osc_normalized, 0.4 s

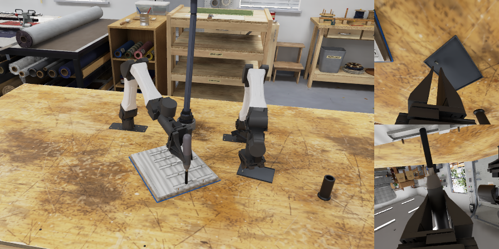R 470 82 139, 70 65 -29, -68 73 0, 31. L 336 306 39, 0 0 -100, -44 90 0, 14. Camera 1373 222 798, -86 -14 -49, -17 99 2

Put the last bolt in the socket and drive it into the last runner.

[0.000, 0.000, 0.000, 0.000, 0.000, 0.000, 0.29, -0.003, 0.012, 0.003, 0.005, -0.007, 0.759, 0.69]
